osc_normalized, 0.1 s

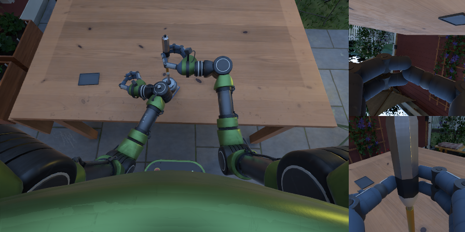R 591 48 264, 65 75 -11, 76 -65 2, 22, tips 0 -19 144, 12 20 146, -12 20 145. L 560 251 127, 75 59 -30, -63 78 -2, 0, tips 0 4 128, 12 -4 130, -12 -4 130. Base. Camera 89 2 825, 36 1 -93, 3 -100 0

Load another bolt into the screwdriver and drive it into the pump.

[0.000, -0.030, -0.040, 0.004, 0.000, -0.016, 0.88, 0.000, 0.000, 0.000, 0.000, 0.000, 0.000, 0.000, 0.000, 0.000, 0.010, 0.086, -0.035, -0.088, -0.110, 0.131, 1.00, 0.000, 0.000, 0.000, 0.000, 0.000, 0.000, 0.000, 0.000, 0.000, 0.000, 0.000, 0.000]
